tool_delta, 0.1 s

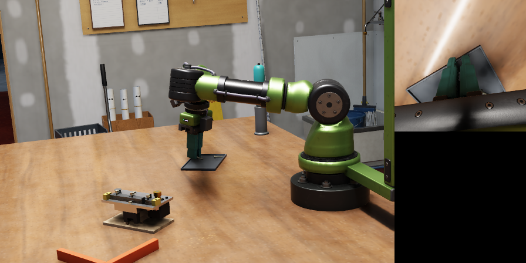R -37 435 1680, -12 99 8, 59 0 81, 8. Camera 455, -1 22 98, 100 7 0

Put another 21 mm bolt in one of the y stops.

R500500493500500500492
